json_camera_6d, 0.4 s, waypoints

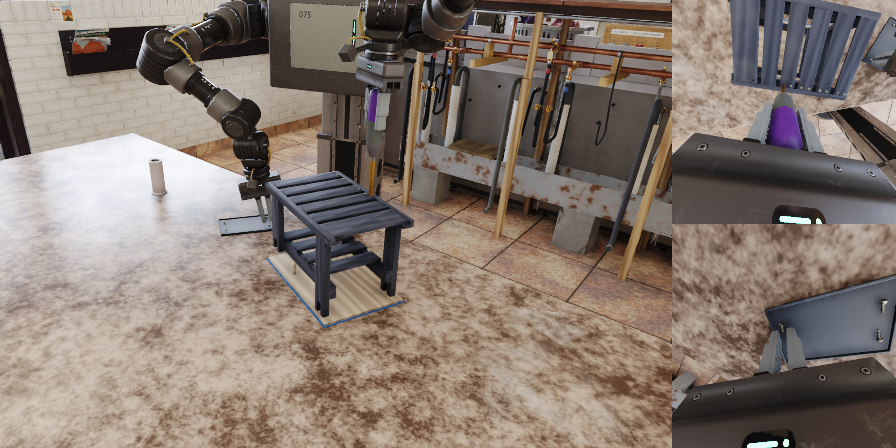R -188 -19 1384, 13 87 48, -96 22 -14, 10. L 78 -206 1012, -6 90 42, -42 -41 81, 33. Base. Camera 624, 3 -90 -44
{"right": {"position": [-0.188, -0.019, 1.384], "rotation": [0.233, 0.440, -0.867, -0.964, 0.224, -0.145], "gripper": 0.010}, "left": {"position": [0.078, -0.206, 1.012], "rotation": [-0.907, 0.124, -0.402, -0.416, -0.410, 0.812], "gripper": 0.033}, "base": [0.000, 0.000, 0.000]}

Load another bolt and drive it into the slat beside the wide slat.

{"right": {"position": [-0.188, -0.012, 1.386], "rotation": [0.231, 0.439, -0.868, -0.964, 0.226, -0.142], "gripper": 0.010}, "left": {"position": [0.078, -0.201, 1.014], "rotation": [-0.907, 0.123, -0.402, -0.415, -0.416, 0.809], "gripper": 0.000}, "base": [0.000, 0.000, 0.000]}
